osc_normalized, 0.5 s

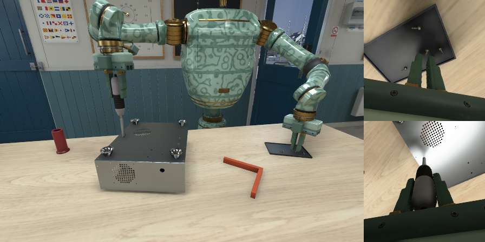R 417 -470 258, 1 0 -100, 49 87 0, 31. L 470 179 28, 0 0 -100, 88 47 0, 9. Base. Camera 980 -355 364, -92 15 -35, 16 99 -1

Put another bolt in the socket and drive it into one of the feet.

[-0.004, 0.002, -0.010, 0.000, 0.000, 0.000, 0.99, 0.000, 0.000, 0.000, 0.000, 0.000, 0.000, 0.82, 0.000, 0.000, 0.000]
